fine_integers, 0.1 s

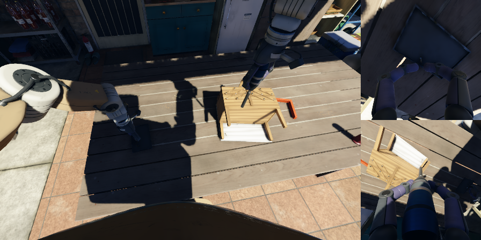R 478 -242 344, 1 1 -100, -50 87 0, 23, tips 0 -21 145, 0 19 146. L 455 237 25, 5 -2 -100, -63 -78 -2, 9, tips 0 13 130, 0 -12 131. Base. Head 0 55. Camera 91 -1 690, 57 0 -82, 0 -100 0
47784,-24219,34383,-8120,30222,81,2258,0,-2063,14534,0,1854,14566,45500,23705,2457,-29589,10451,-817,862,0,1306,12997,0,-1216,13098,0,0,0,3,9591

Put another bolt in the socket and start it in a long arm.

47760,-24177,34494,-8120,30221,78,756,0,-23,13701,0,-1291,12958,46065,23224,1239,-29367,10792,-2473,1112,0,1330,13000,0,-1303,13094,1,-1,-1,-2,9582
